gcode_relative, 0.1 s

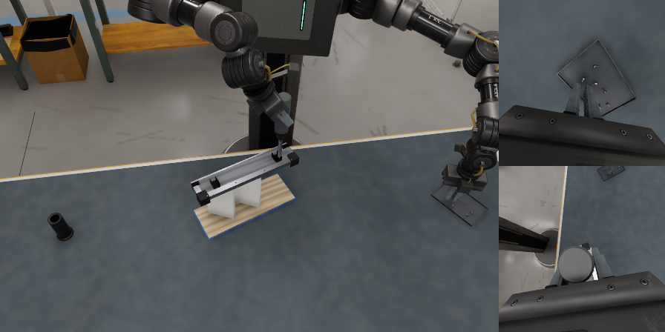R 521 43 366, -25 45 -86, 87 50 1, 37. L 479 588 32, 0 0 -100, 12 99 0, 9. Base. Camera 1267 30 1099, -62 -6 -78, -10 99 1

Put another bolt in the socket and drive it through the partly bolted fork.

T1 G91 G1 X0.3 Y-0.4 Z-2.7 A0.0 B0.0 C0.0 S27.2
T2 G91 G1 X-1.1 Y-0.1 Z-2.0 A-0.1 B0.2 C-2.0 S9.7
